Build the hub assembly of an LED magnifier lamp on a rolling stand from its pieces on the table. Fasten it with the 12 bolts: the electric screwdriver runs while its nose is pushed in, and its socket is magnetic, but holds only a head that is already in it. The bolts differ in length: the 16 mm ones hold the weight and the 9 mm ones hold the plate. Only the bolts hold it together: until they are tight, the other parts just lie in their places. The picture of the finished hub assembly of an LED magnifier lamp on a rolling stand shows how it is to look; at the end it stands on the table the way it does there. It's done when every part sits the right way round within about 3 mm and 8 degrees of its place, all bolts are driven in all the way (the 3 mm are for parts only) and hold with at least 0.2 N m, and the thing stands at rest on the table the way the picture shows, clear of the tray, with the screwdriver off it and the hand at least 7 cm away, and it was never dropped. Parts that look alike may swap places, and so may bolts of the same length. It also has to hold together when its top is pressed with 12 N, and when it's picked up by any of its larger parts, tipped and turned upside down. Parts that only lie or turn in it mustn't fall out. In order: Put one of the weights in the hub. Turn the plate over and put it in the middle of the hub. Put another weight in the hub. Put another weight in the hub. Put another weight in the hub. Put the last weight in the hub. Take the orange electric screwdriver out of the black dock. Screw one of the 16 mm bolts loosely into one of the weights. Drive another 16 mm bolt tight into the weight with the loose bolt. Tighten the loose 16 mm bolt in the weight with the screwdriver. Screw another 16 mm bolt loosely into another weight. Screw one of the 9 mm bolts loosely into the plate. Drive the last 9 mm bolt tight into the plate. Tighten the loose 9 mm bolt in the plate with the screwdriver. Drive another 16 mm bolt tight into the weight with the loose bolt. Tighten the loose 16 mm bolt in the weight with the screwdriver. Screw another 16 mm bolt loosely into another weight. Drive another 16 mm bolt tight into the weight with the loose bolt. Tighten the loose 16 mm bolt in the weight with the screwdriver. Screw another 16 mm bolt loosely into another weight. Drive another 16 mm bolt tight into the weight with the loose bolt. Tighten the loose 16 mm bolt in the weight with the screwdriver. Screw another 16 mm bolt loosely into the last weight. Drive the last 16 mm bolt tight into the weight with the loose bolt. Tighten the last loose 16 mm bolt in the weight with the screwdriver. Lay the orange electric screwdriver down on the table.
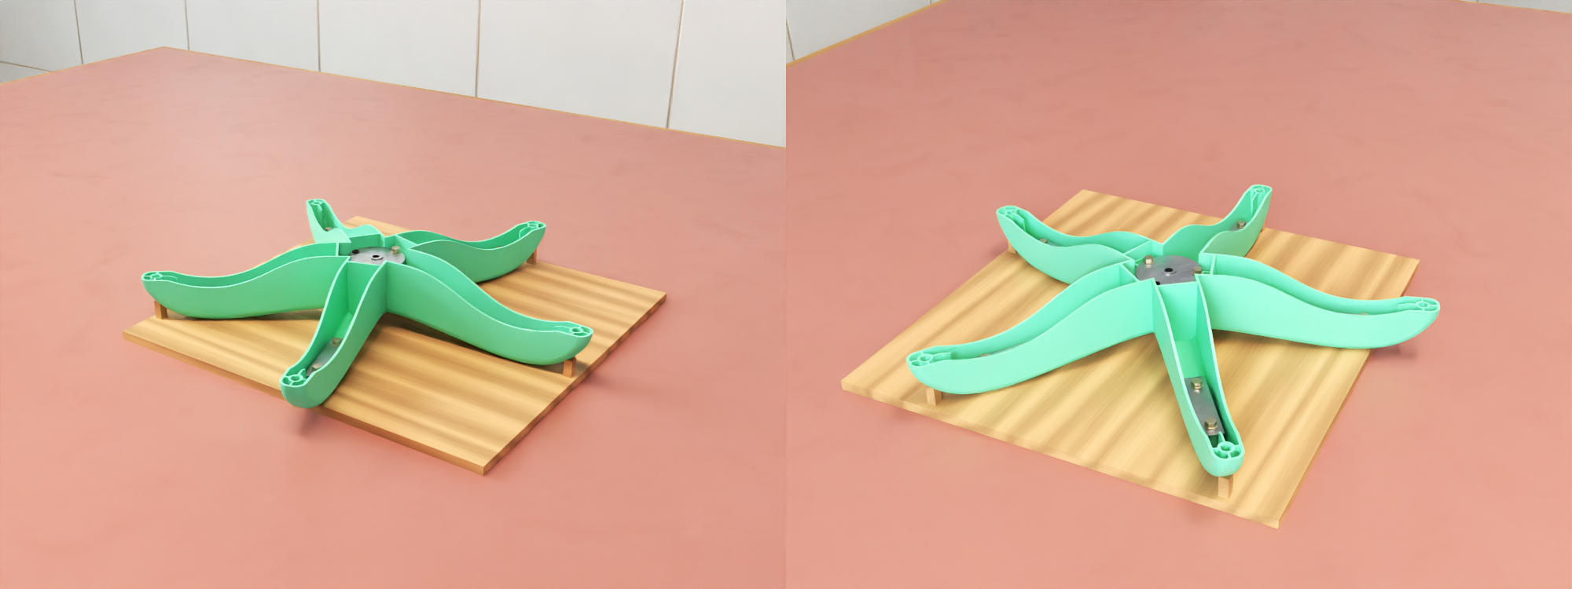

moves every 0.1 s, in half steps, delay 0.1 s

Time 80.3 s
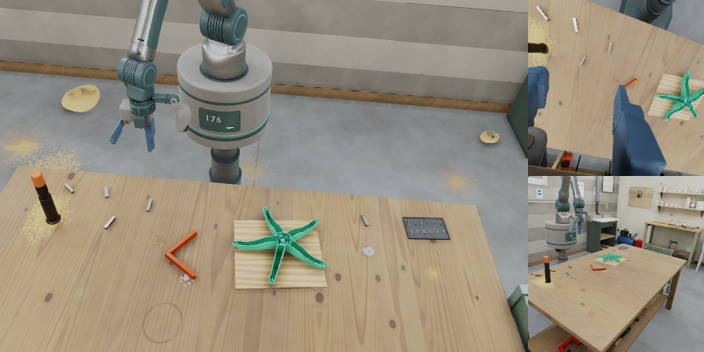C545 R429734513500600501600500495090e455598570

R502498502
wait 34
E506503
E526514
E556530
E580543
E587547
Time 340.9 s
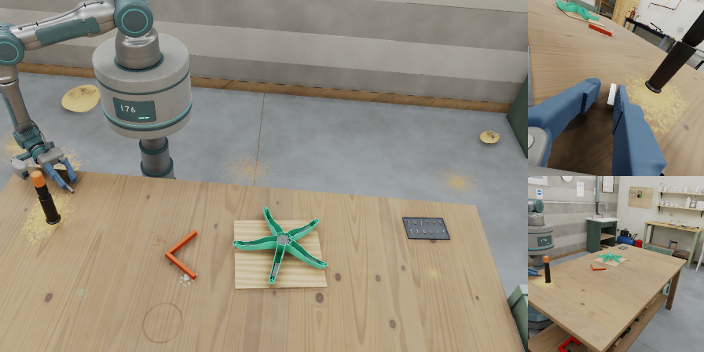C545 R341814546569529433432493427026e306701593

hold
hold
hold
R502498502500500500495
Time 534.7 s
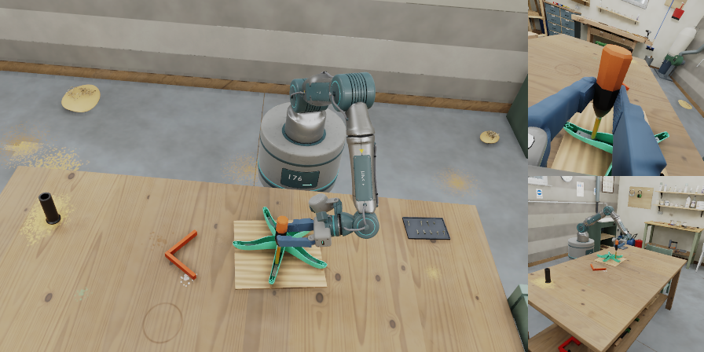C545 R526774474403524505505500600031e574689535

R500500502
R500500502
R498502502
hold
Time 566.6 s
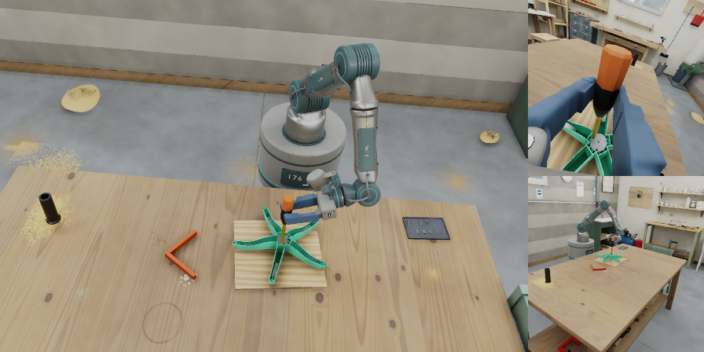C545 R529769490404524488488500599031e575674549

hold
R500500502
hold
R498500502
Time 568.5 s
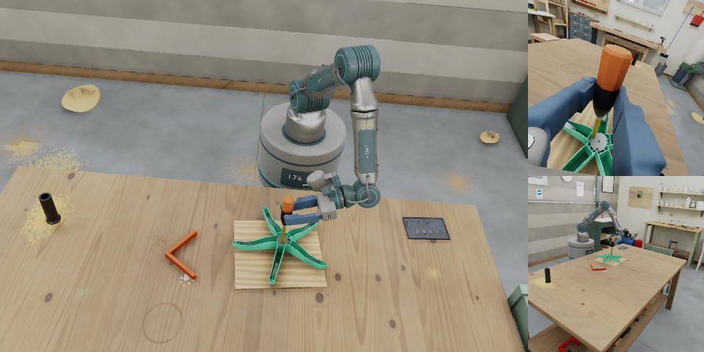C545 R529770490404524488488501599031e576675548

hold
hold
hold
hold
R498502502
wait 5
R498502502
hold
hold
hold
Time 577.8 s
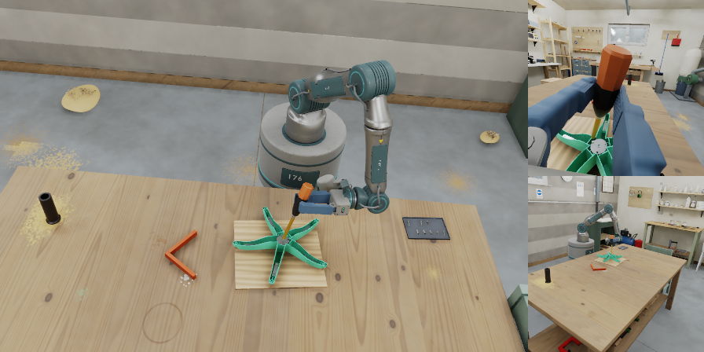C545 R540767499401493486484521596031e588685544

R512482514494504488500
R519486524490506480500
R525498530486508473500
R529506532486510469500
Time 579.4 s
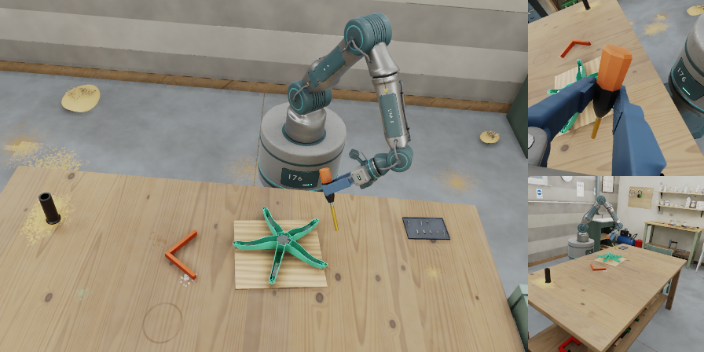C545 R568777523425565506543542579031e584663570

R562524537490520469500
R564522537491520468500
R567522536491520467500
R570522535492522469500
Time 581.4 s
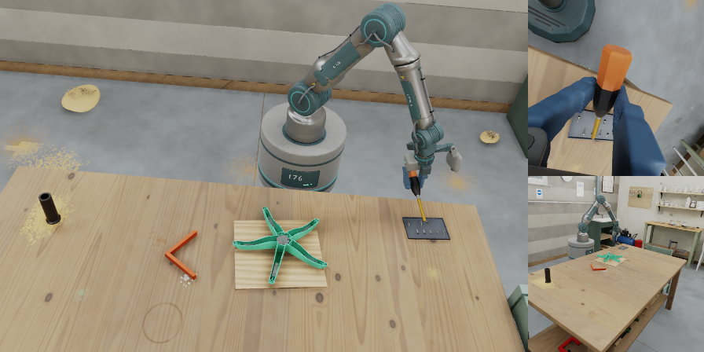C545 R659799555520597510598479507031e597662584

R568508517498518486500
R549514511499514490500
R531520509499508492500
R515516504
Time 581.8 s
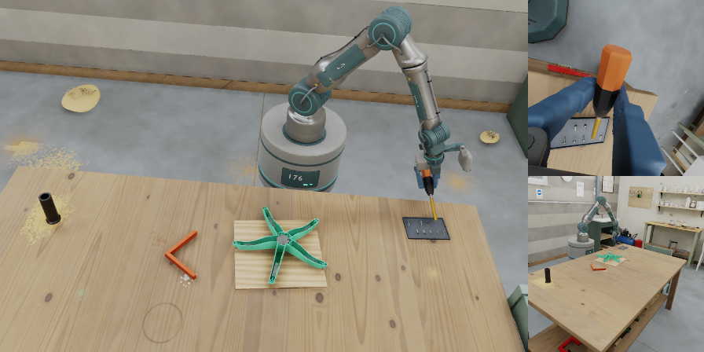C545 R672802558530595506595471495031e603665585

hold
hold
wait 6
R498496502500502500500
hold
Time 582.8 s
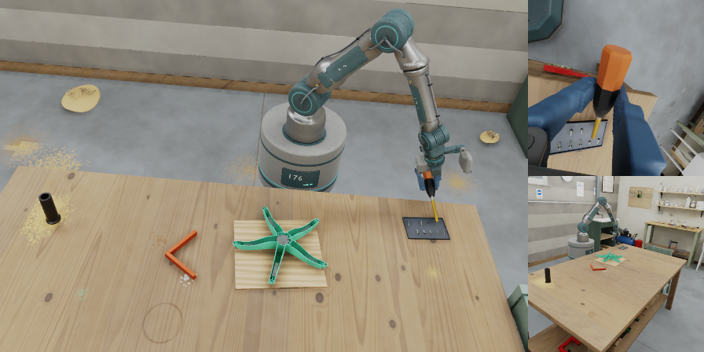C545 R674804558531595506595469495031e605666584

hold
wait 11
R497498494
R495500481
R494502471
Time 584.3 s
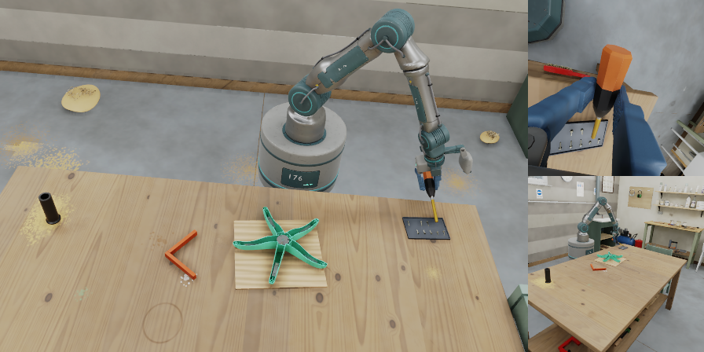C545 R674804557531595505595469494031e605666584

R496502474
R497504482
R498506488
R497506490
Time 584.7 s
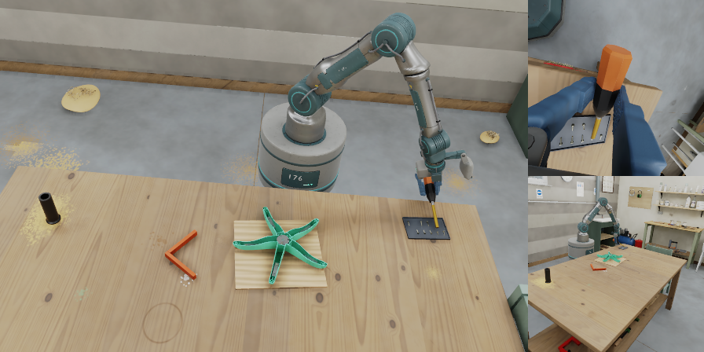C545 R673806552531595506595469494031e606668581

R497502492
R497500494
R497498496
R497498496
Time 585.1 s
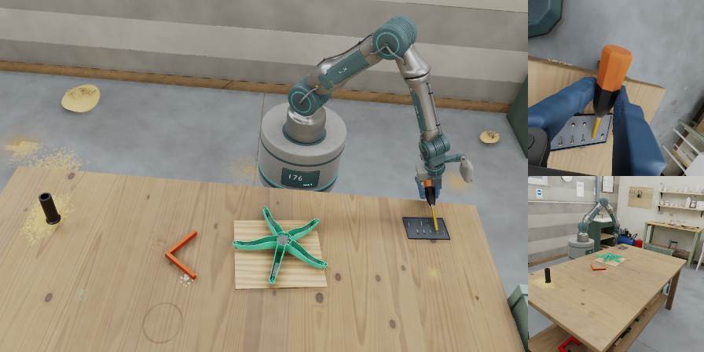C545 R673807550531595506595469494031e606669579

R497498496
R497498496
R499496494
R499496492
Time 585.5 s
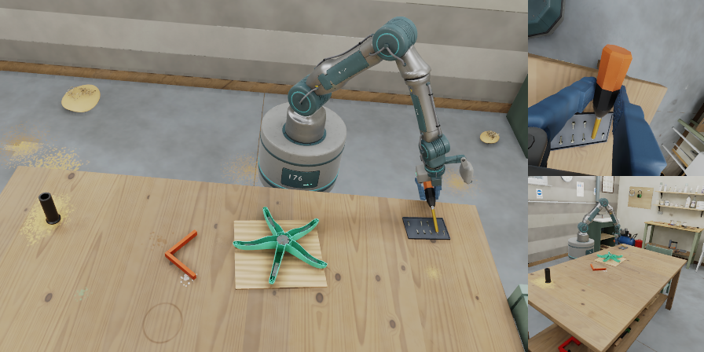C545 R673808549531595505595469494031e607670579

R499496492
R499496494
R499496494
R497496494
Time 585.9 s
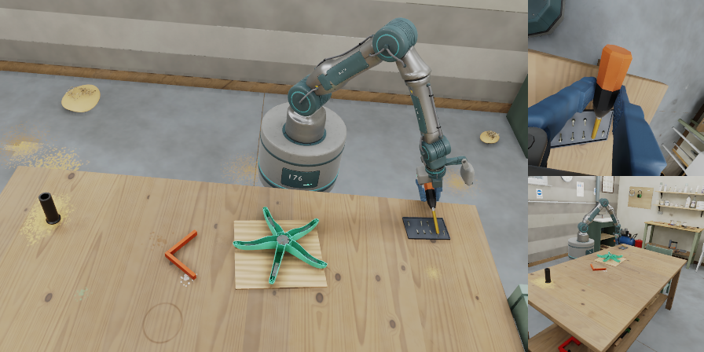C545 R673808547531595505595469494031e607670578

R497498494
R497498494
R497496496
R498496498
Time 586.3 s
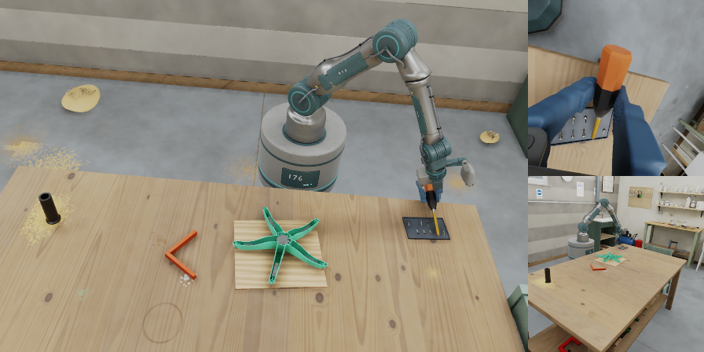C545 R673808545531595505595469494031e607670577

hold
R498496502
R499494504
R499490506
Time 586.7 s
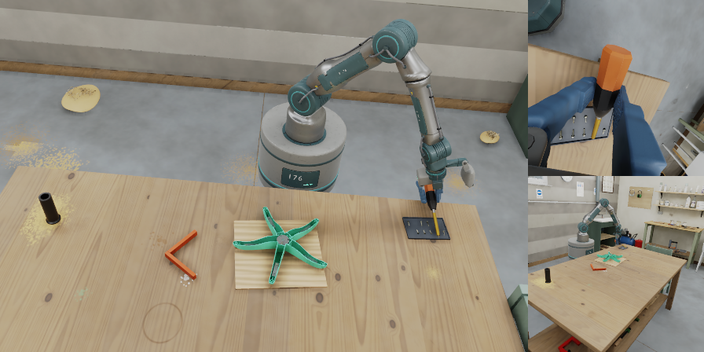C545 R673808545531595505595469494031e607670577

R499486508
R497480509
R497476507
R499478504
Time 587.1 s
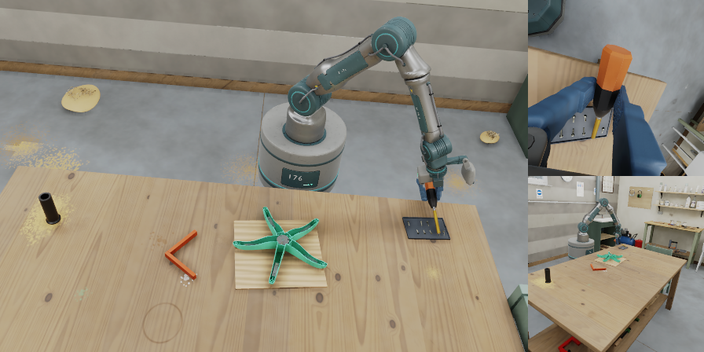C545 R673805546531595505595469494031e606669578

hold
R498494502
hold
hold
hold
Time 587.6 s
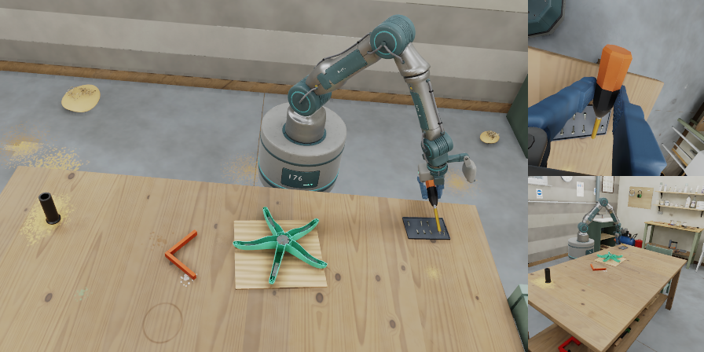C545 R673804547531595505595469494031e604668579

hold
hold
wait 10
R488490502498496502500
R472480502499492504500
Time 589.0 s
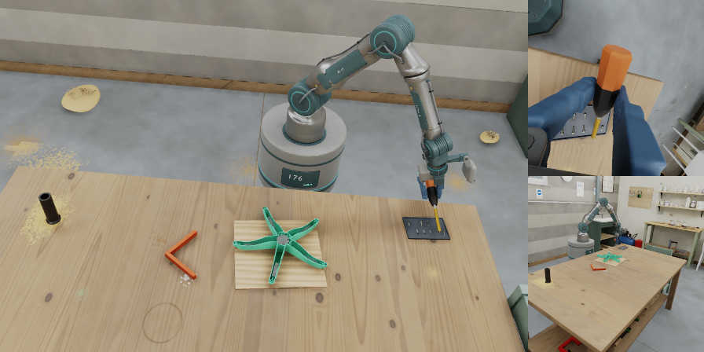C545 R673804547531595505595469494031e604668579

R446476501499486508500
R423482499497478512500
R407488494497472516500
R396490491497472520500
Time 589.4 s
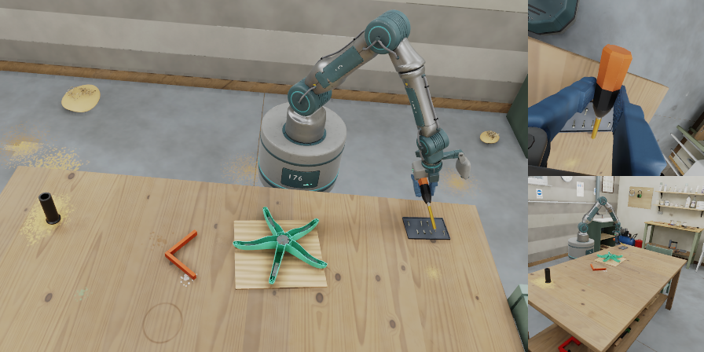C545 R663800546525596507597474504031e599665580

R390490489497470522500
R393488487498470520500
R391486485499470522500
R389484484497470522500
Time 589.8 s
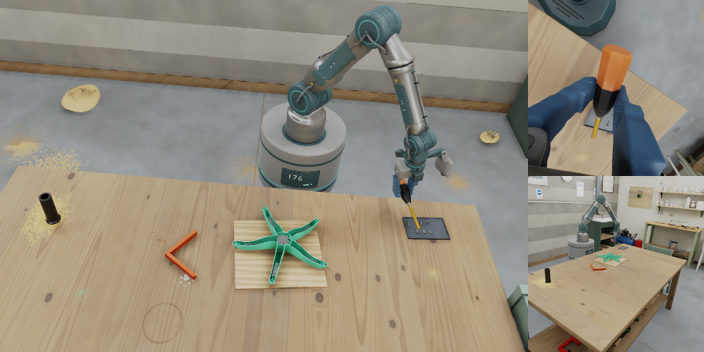C545 R642799544511599510596487525031e592661580

R388482483498470522500
R390480480498470523500
R394480478501470524500
R396478475501470525500
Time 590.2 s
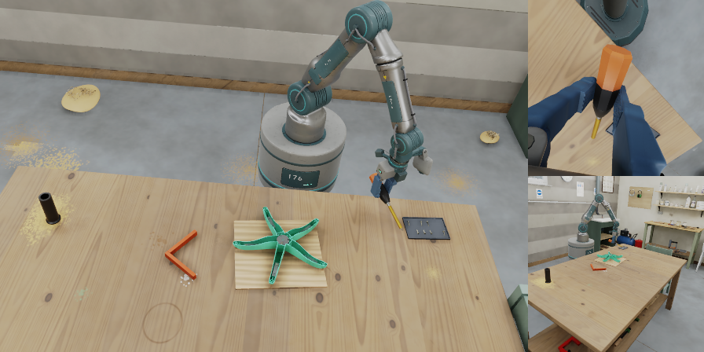C545 R620796540495599509589500545031e584658580

R397478474501470526500
R396476476499470526500
R395472476499470527500
R399468474501472527500
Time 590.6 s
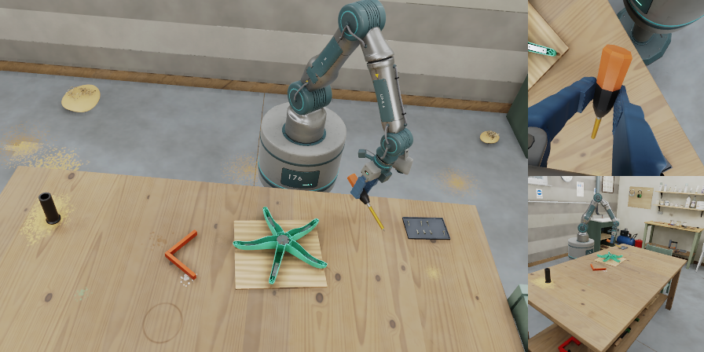C545 R599792535477597507577514563031e579657580

R403466471503472528500
R408464469503472530500
R412462467505472530500
R414462467505472529500
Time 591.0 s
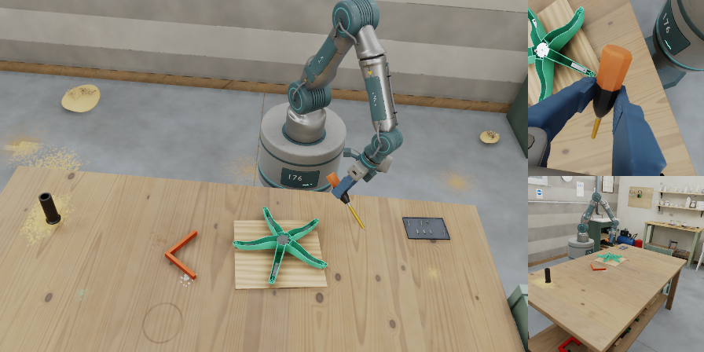C545 R579786528458591503559525577031e575655581

R420462468506472530500
R425462467505474530500
R430464466506474531500
R432466467506476530500
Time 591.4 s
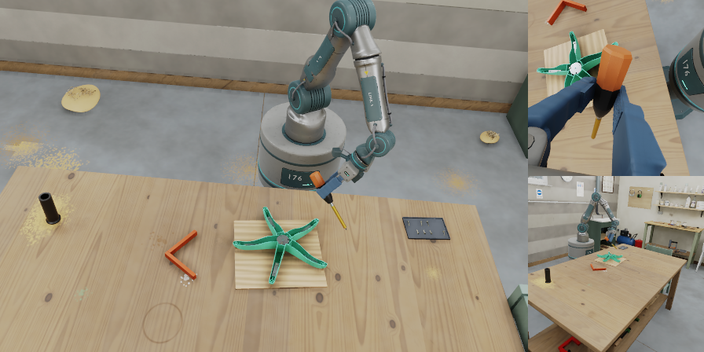C545 R564780522443582498540530587031e572655580

R433464469508476532500
R439462471508476531500
R445464471511476530500
R449466470512478532500
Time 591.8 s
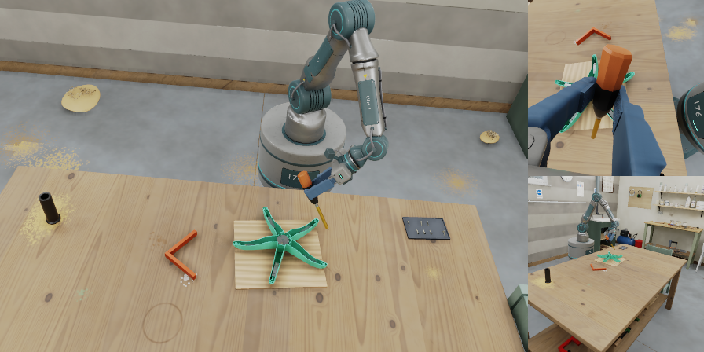C545 R549772515427567490516531594031e572656577

R452468467511478532500
R454468467511480532500
R456470469513480530500
R460472469514480530500
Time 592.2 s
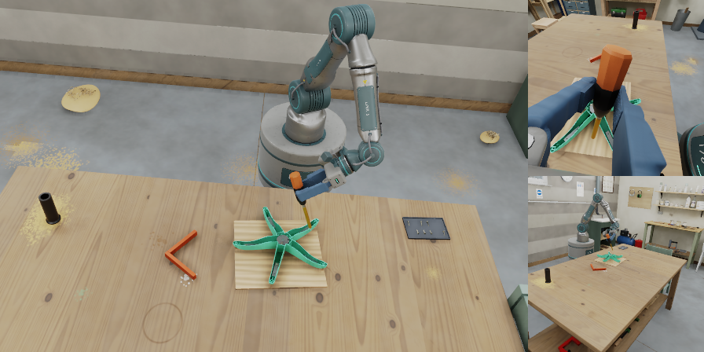C545 R540767509417553484497525597031e572658573

R461476469512480531500
R465480471513482530500
R471486473513484526500
R476494478512488523500
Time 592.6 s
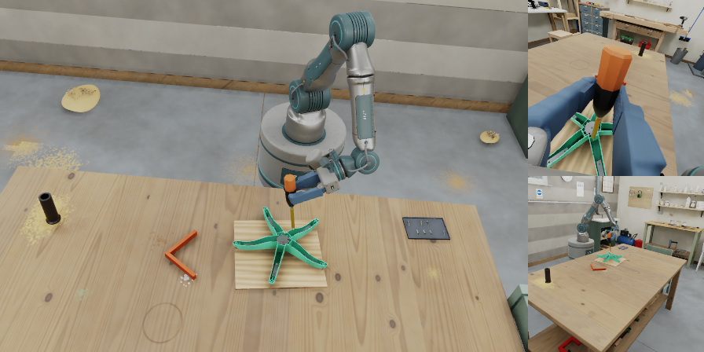C545 R531762502409535476479511597031e572661568

R482508485507490517500
R490522492504494511500
R494520498
hold
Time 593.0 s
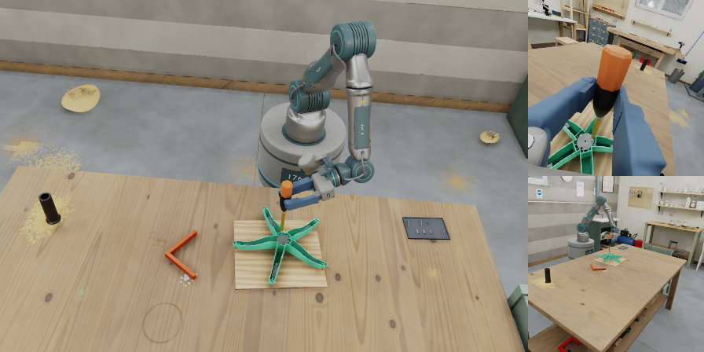C545 R527764498407525472471501596031e573665561

hold
R499496502
hold
R499498502500500500500
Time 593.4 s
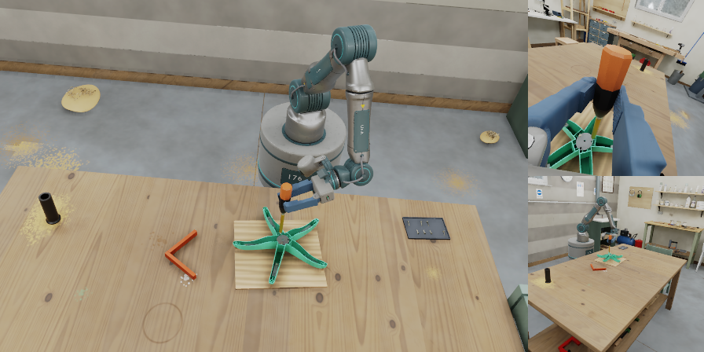C545 R527765498407524472471501596031e573666559

hold
hold
hold
hold
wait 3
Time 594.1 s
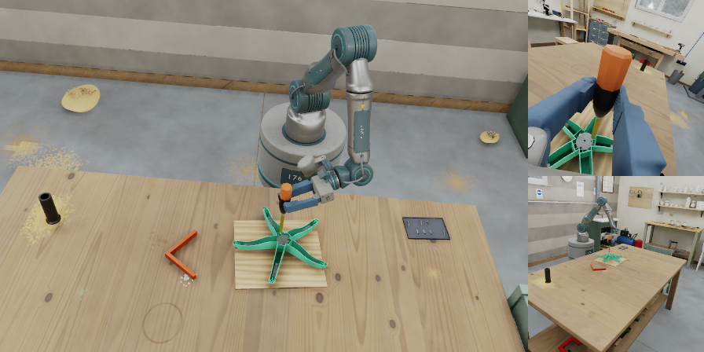C545 R527765497407524472471501596031e573666559

hold
hold
hold
hold
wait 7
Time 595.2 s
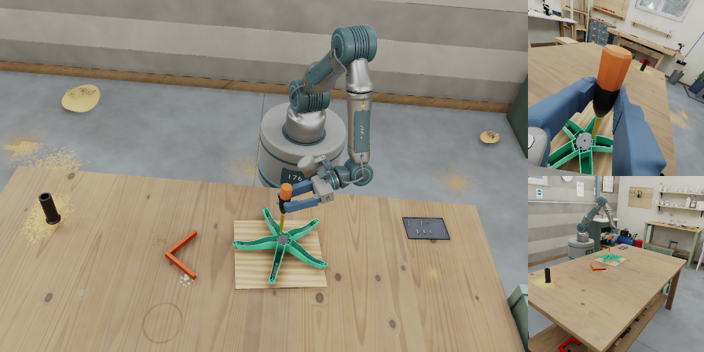C545 R527765497407524472471501596031e573666559

R499498502
R504498501
R504500501
R502504501
R499506502
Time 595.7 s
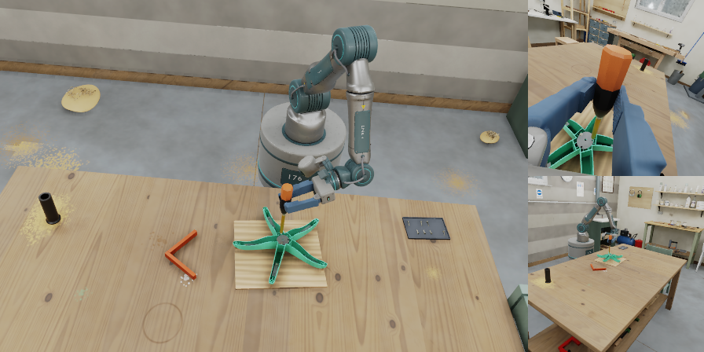C545 R528766497407524472471501596031e573666559

R498504501
R498502501
R498502501
R499502502
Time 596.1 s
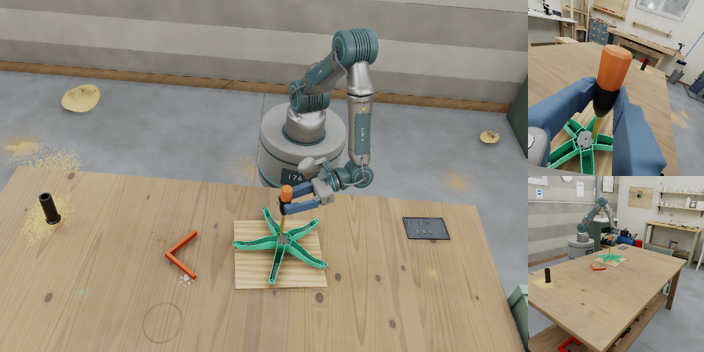C545 R528767497407524472471501596031e574667558

R499502502
hold
R499500502
hold
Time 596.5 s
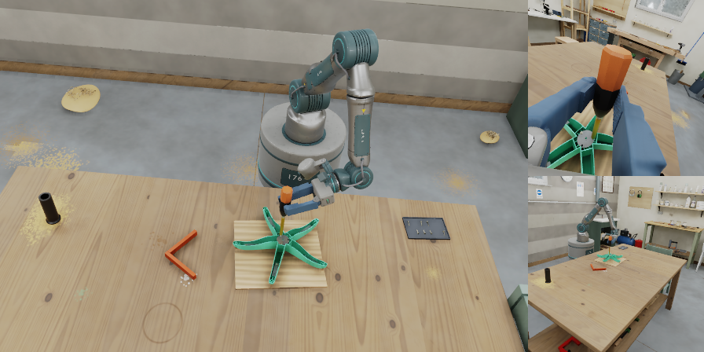C545 R528768497407524472471501596031e574668557

hold
R500500500
hold
R499496502
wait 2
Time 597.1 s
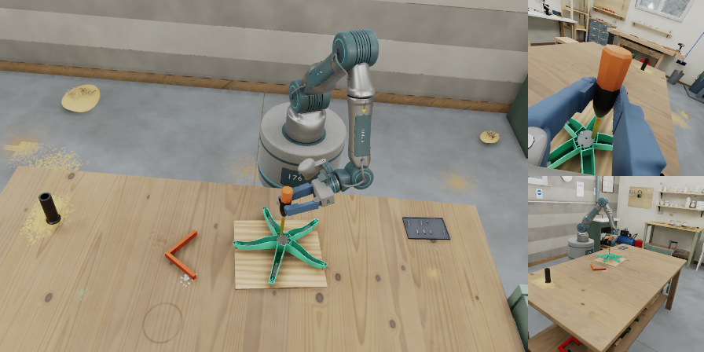C545 R528768497407524472471501596031e574668557

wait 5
R499498502
hold
R499498504
R498500506
hold
R498500506
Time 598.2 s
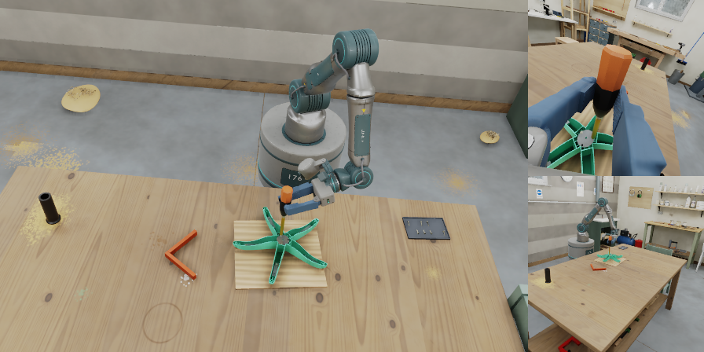C545 R528768497407524471471501596031e574668557

R497498503
hold
R498498501
R500498500
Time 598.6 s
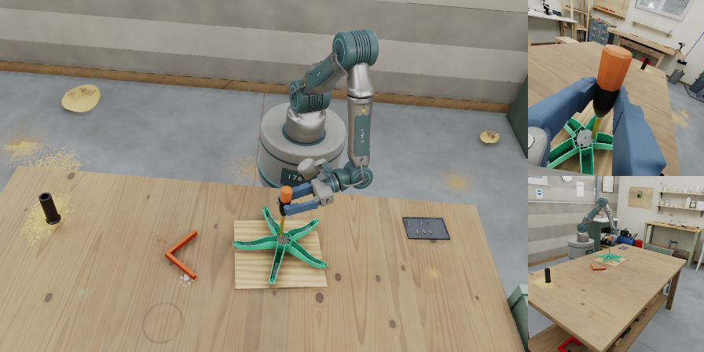C545 R528769498407524472471501596031e574668557

R500498500
R500498500
R499500502
R499500502
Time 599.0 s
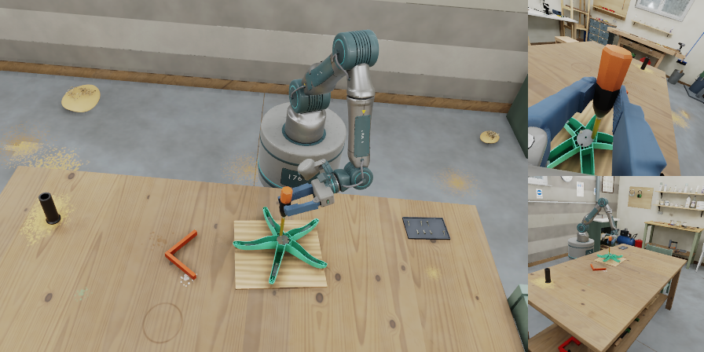C545 R528769497407524472471501596031e574668556

R499500502
R499500502
hold
hold
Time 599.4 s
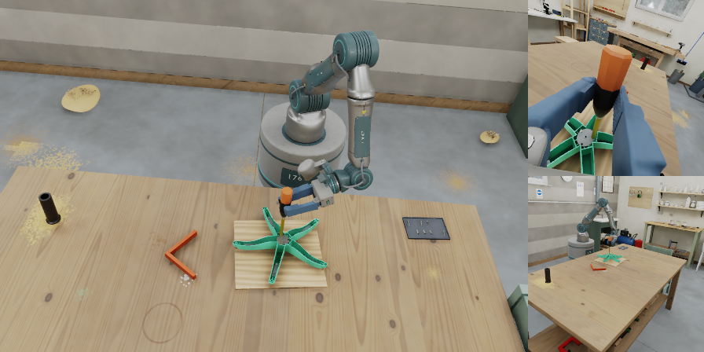C545 R528770497407524472471501596031e574669556

R499498502
hold
hold
hold
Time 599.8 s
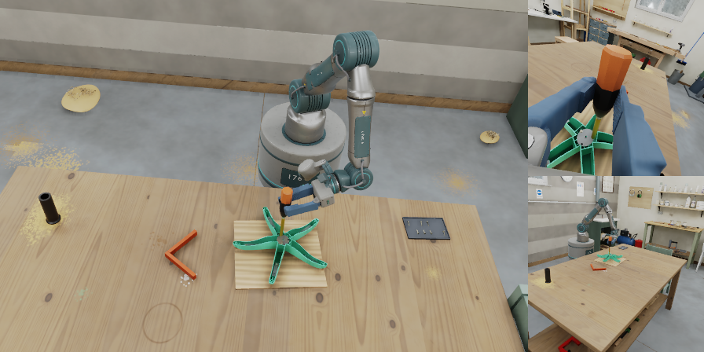C545 R528770497407524472471501596031e575669556

hold
hold
hold
hold
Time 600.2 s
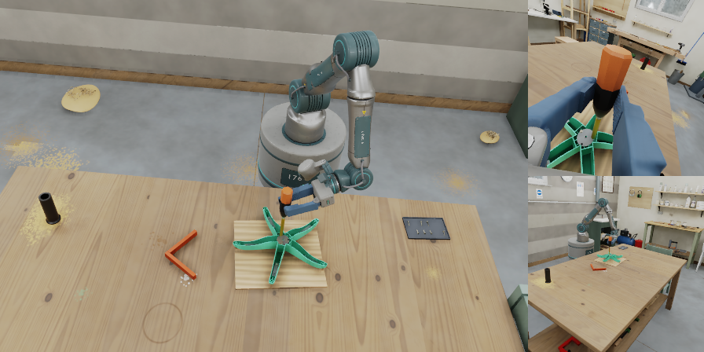C545 R528770497407524472471501596031e575669556

hold
R498500501
R498502501
R498504501
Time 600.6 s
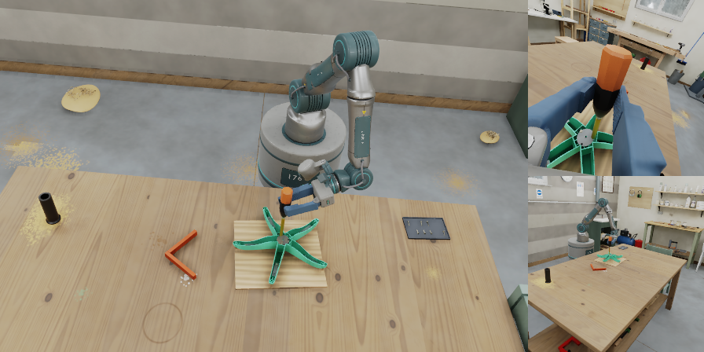C545 R528770497407524472471501596031e575669556

R499504502
hold
hold
R498502501
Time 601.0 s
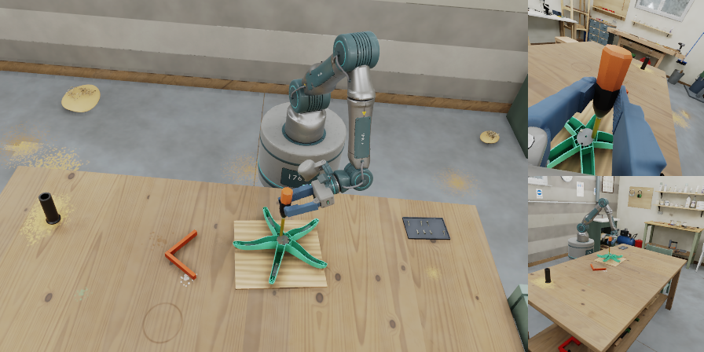C545 R528770498407524472471501596031e575669556

hold
R498502501
hold
hold
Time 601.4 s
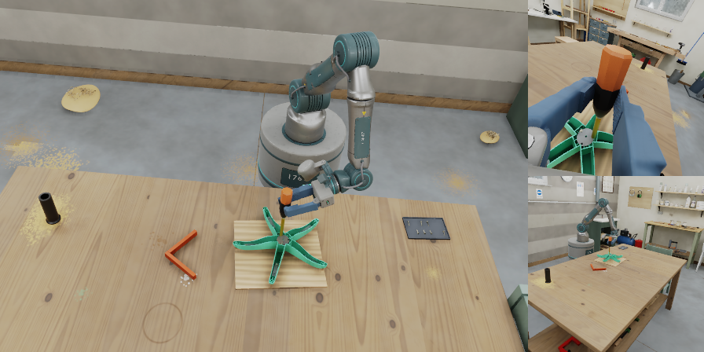C545 R528770497407524472471501596031e575669555

R499502502
R498504501
hold
hold
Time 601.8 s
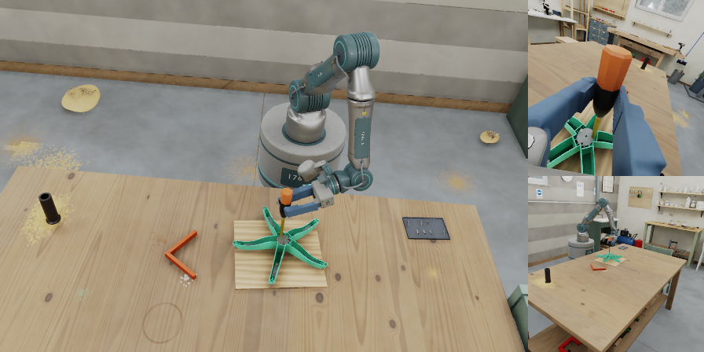C545 R528770497407524472471501596031e575669555

R499502502
hold
hold
hold
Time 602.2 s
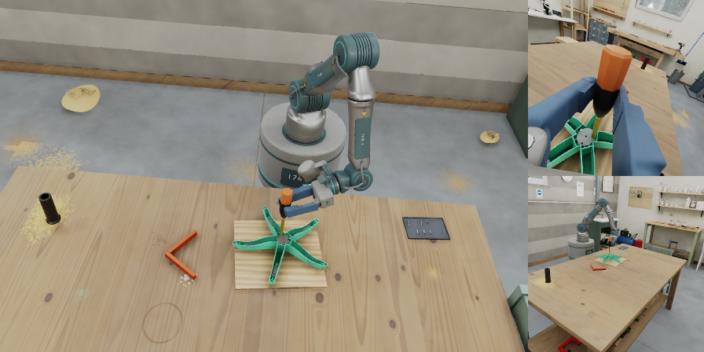C545 R528771497407524472471501596031e575669555

hold
hold
R498502501
hold
